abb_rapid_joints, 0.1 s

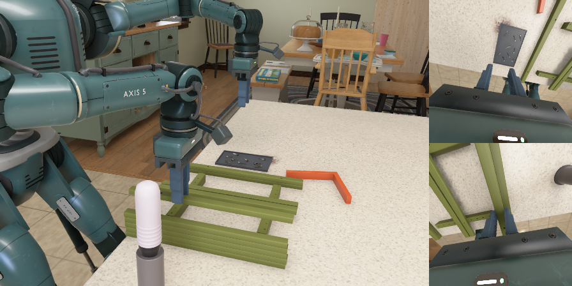R joints 83 36 -90 102 84 -87 65, 450 -126 101, 0 0 -100, 2 -100 0, 17. L joints 112 58 -114 101 100 -82 41, 459 305 171, 0 0 -100, 2 -100 0, 34. Torso joints 343. Base. Camera 698 -715 452, -28 89 -36, 95 31 2
T_ROB_R: MoveAbsJ [83.0,35.6,-90.0,101.8,83.8,-87.3,65.3], vmax, fine, tool0;
T_ROB_R: g_MoveTo 16.6;
T_ROB_L: MoveAbsJ [111.6,58.1,-114.4,101.4,99.9,-82.3,41.5], vmax, fine, tool0;
T_ROB_L: g_MoveTo 34.2;
Set_torso [343.2];
Set_base [0.0,0.0,0.0];

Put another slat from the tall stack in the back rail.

T_ROB_R: MoveAbsJ [84.5,28.8,-88.5,97.3,85.3,-89.6,67.3], vmax, fine, tool0;
T_ROB_R: g_MoveTo 0.0;
